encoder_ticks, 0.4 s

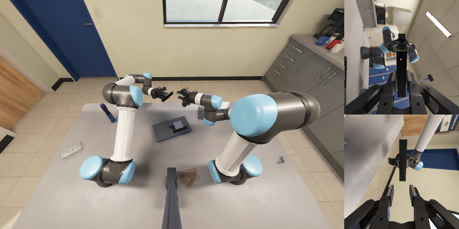R joints 8 10 135 208 51 72, 531 -69 1028, 60 72 -35, 23 27 94, 35. L joints 7 58 55 -9 38 -116, 563 35 995, -61 -72 34, 23 25 94, 20. Camera -86 -1 1616, 60 -1 -80, -1 -100 0
2134,2161,3582,4416,2627,2872,35,2123,2708,2673,1941,2482,728,20

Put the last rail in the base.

2133,2165,3582,4423,2625,2876,35,2127,2708,2677,1933,2480,712,0
